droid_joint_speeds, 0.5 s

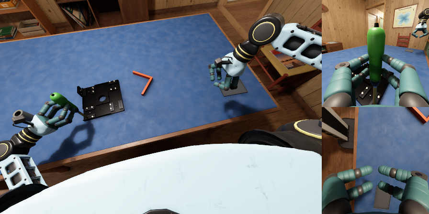R joints 41 88 -43 123 101 -82 28, 366 -303 951, -2 26 -97, 99 11 0, 9, tips 19 -13 109, 19 13 109, -19 13 109, -19 -13 109. L joints -16 13 35 102 110 -82 5, 415 303 923, 63 -78 2, -78 -63 0, 22, tips 19 20 130, 19 -18 130, -19 -19 130, -19 19 131. Torso joints 689. Base. Camera 112 -15 1368, 43 -10 -90, -22 -97 0

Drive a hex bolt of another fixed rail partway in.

[0.00, 0.01, 0.00, 0.00, 0.00, 0.01, 0.00, 0.92, 0.000, 0.000, 0.000, 0.000, 0.000, 0.000, 0.000, 0.000, 0.000, 0.000, 0.000, 0.000, -0.04, -0.11, -0.13, 0.28, -0.13, 0.17, 0.14, 0.94, 0.000, 0.000, 0.000, 0.000, 0.000, 0.000, 0.000, 0.000, 0.000, 0.000, 0.000, 0.000, 0.001, 0.000, 0.000, 0.000]
